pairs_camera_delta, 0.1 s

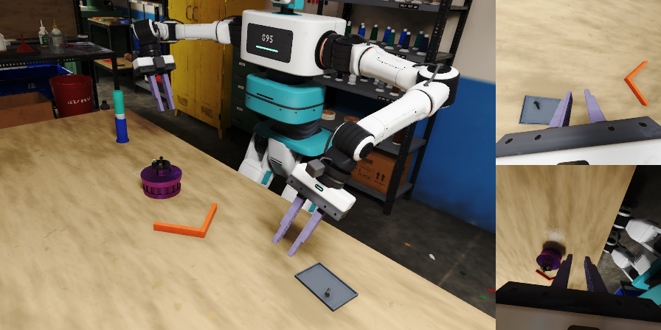R -273 -193 1210, 25 96 11, 75 -26 61, 30. L 81 168 771, -46 83 33, -73 -56 39, 31. Base. Camera 1337, 6 -89 -46

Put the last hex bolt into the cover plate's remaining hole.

R: position x=+0 y=+0 z=+0 | L: position x=+37 y=+24 z=-24 rotation rx=+3.1 ry=-3.2 rz=-9.8 grip=+2 | base forward=+0 left=+0 turn_left=+0.0
